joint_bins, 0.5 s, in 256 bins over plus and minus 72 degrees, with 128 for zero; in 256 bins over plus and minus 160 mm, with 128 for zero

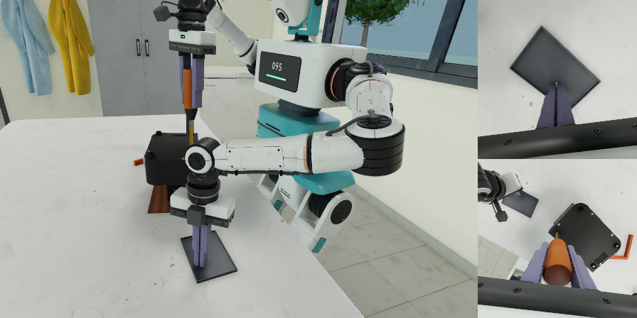R joints 127 4 -104 77 -52 89 53, 429 32 1088, 1 0 -100, 26 -97 0, 36. L joints 77 47 -94 93 -102 77 -86, 489 256 775, 3 2 -100, -72 70 0, 2. Torso joints 331. Base. Camera 676 717 1257, -46 -79 -41, -88 48 6

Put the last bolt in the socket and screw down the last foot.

128 128 128 128 128 128 127 1 128 128 128 128 128 128 128 0 128 128 128 128
